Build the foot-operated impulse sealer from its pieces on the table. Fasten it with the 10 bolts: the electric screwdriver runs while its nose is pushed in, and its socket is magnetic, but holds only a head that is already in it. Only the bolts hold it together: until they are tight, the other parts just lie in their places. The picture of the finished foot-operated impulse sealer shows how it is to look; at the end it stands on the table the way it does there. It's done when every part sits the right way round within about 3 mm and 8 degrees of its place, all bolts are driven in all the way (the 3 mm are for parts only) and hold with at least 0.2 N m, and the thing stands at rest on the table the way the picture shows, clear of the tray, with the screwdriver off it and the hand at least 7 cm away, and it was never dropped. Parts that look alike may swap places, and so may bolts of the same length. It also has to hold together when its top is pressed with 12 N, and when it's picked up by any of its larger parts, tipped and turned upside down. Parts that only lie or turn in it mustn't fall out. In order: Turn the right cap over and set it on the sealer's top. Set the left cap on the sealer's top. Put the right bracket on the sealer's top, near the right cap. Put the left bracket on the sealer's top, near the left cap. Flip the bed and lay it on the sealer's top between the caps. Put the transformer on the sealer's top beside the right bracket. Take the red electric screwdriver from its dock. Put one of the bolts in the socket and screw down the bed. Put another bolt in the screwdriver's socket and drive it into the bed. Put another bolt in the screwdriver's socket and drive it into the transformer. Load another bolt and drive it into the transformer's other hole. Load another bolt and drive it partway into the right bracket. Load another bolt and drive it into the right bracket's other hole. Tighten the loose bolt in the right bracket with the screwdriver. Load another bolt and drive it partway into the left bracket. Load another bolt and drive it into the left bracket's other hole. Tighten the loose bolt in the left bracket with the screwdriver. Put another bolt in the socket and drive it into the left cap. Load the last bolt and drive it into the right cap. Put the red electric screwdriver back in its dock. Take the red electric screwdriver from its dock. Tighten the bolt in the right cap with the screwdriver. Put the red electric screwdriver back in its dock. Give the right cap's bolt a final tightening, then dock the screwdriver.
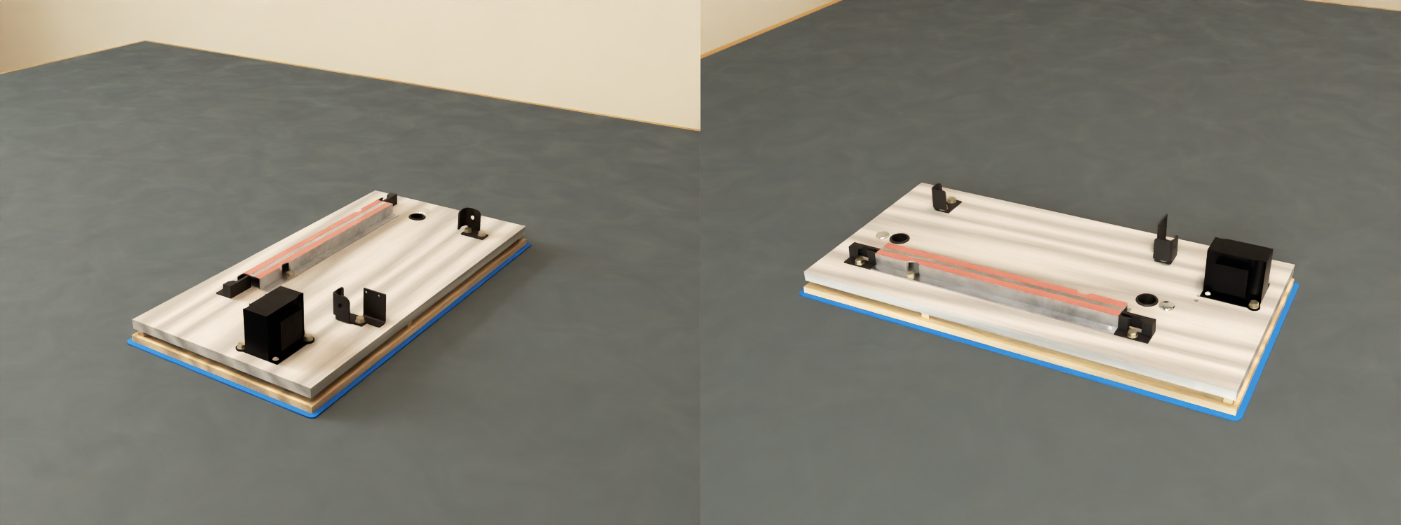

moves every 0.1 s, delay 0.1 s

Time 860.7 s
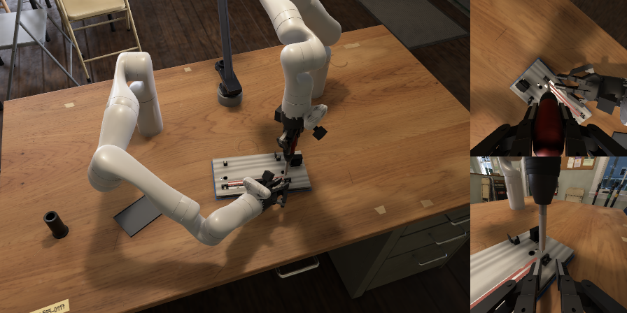C551 R538764440566532568574492433022e419704409 L537731447502600498436500423032e521629521

L502502500
R500500500 L501500499500501500500
hold
hold
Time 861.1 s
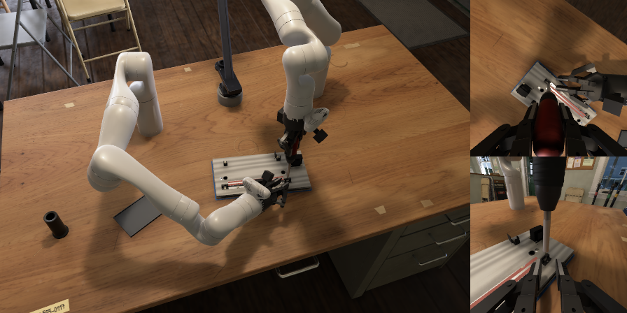C551 R537764440566532568574492433022e418704409 L538732447502600497432499427032e522628521

hold
hold
hold
hold
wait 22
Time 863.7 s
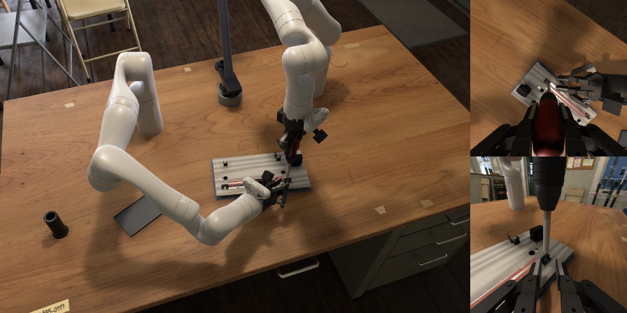C551 R538764440566532568574492433022e418704409 L538732447502600497432499427032e522629521

hold
hold
hold
hold
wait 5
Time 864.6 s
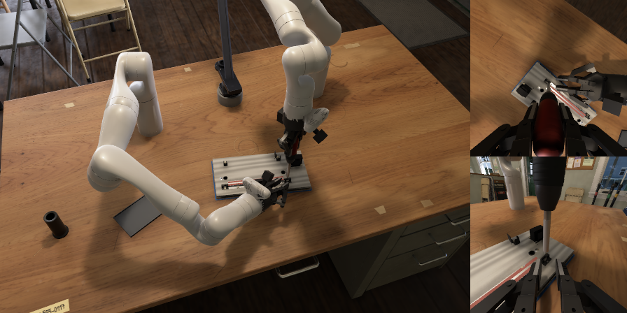C551 R538764440566532568574492433022e418704409 L538732447502600497432499427032e522629521

hold
hold
hold
hold
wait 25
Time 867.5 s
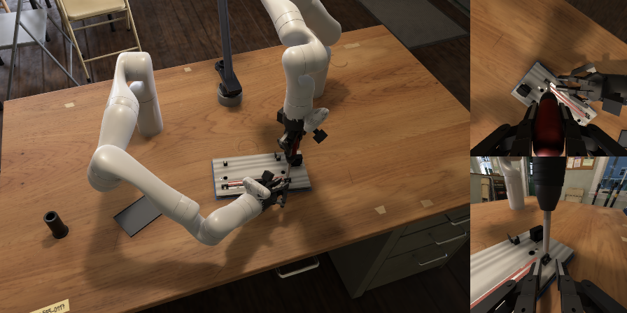C551 R538764440566532568574492433022e418704409 L538732447502600497432499427032e522629521

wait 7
L500500500
L502503500
L504508499
L504511499
L502511500
